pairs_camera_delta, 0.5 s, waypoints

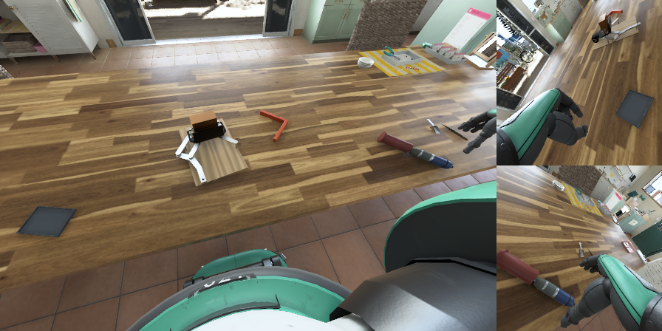R 705 -89 535, -4 55 83, 53 -70 48, 96, tips 15 -12 123, 21 106 124, 4 107 125, -13 106 121, -28 104 102. L -686 22 335, -4 55 83, -50 71 -50, 7, tips 14 -31 124, 15 -63 125, 7 -44 74, -10 -40 66, -21 -39 59. Base. Head -14 49. Camera 508, 3 -55 -84

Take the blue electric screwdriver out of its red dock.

R: position x=-2 y=+20 z=+32 grip=-20 thumb thumb_x=+0 thumb_y=+14 thumb_z=+1 index index_x=+0 index_y=-12 index_z=+2 middle middle_x=+0 middle_y=-15 middle_z=+0 ring ring_x=+0 ring_y=-13 ring_z=+0 little little_x=+1 little_y=-11 little_z=+5 | L: position x=+0 y=+0 z=+0 grip=+1 thumb thumb_x=+0 thumb_y=+0 thumb_z=+0 index index_x=+0 index_y=+0 index_z=+0 middle middle_x=+0 middle_y=+0 middle_z=+0 ring ring_x=+0 ring_y=+0 ring_z=+0 little little_x=+0 little_y=+0 little_z=-1 | base forward=+0 left=+0 turn_left=+0.0 | head pan=+0.1 tilt=+0.0
